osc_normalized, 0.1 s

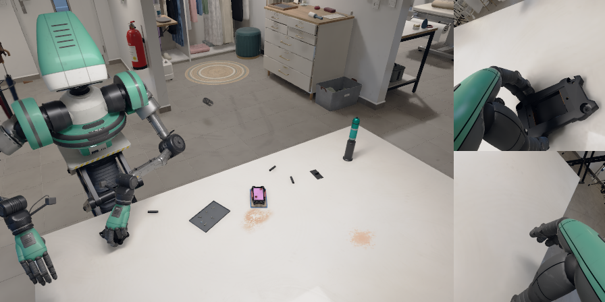R 486 -341 862, 0 0 -100, 100 0 0, 96, tips 15 -12 123, 21 106 124, 4 106 125, -13 107 122, -28 104 102. L 438 -99 777, 0 0 -100, -56 83 0, 62, tips 15 -7 124, 24 -85 125, 6 -84 125, -10 -40 66, -22 -39 60. Base. Camera 1362 -241 1738, -66 48 -58, 61 79 -4

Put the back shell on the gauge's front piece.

[0.000, 0.000, 0.000, 0.000, 0.000, 0.000, -1.00, 0.000, 0.000, 0.000, 0.000, 0.000, 0.000, 0.000, 0.000, 0.000, 0.000, 0.000, 0.000, 0.000, 0.000, 0.000, 0.000, 0.000, 0.000, 0.000, 0.000, 0.000, 0.04, 0.003, -0.048, -0.003, -0.003, 0.019, 0.000, 0.000, 0.000, 0.000, 0.000, 0.000, 0.000, -0.002, 0.000, -0.006, 0.000, 0.000, 0.000]
